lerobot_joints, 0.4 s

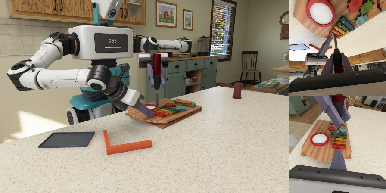R joints 58 42 -61 82 -70 66 -64, 526 -86 40, 2 77 -64, 100 -2 0, 0. L joints 85 31 -88 120 -141 62 -116, 521 -37 153, 66 -48 -58, 59 81 0, 29. Torso joints 253. Base. Camera 1026 -543 283, -73 63 -25, 66 75 -2
{"right_j1.pos": 58.4, "right_j2.pos": 41.9, "right_j3.pos": -61.3, "right_j4.pos": 82.0, "right_j5.pos": -69.7, "right_j6.pos": 65.7, "right_j7.pos": -64.2, "right_grip.pos": 0, "left_j1.pos": 85.4, "left_j2.pos": 31.3, "left_j3.pos": -87.9, "left_j4.pos": 120.1, "left_j5.pos": -140.7, "left_j6.pos": 61.7, "left_j7.pos": -115.5, "left_grip.pos": 23, "t1.pos": 253.1, "forward.pos": 0.0, "left.pos": 0.0, "turn_left.pos": 0.0}

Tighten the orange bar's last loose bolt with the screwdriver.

{"right_j1.pos": 58.4, "right_j2.pos": 41.8, "right_j3.pos": -61.5, "right_j4.pos": 81.9, "right_j5.pos": -70.0, "right_j6.pos": 65.7, "right_j7.pos": -64.2, "right_grip.pos": 3, "left_j1.pos": 85.3, "left_j2.pos": 31.3, "left_j3.pos": -88.0, "left_j4.pos": 120.1, "left_j5.pos": -140.9, "left_j6.pos": 61.6, "left_j7.pos": -115.5, "left_grip.pos": 0, "t1.pos": 253.0, "forward.pos": 0.0, "left.pos": 0.0, "turn_left.pos": 0.0}
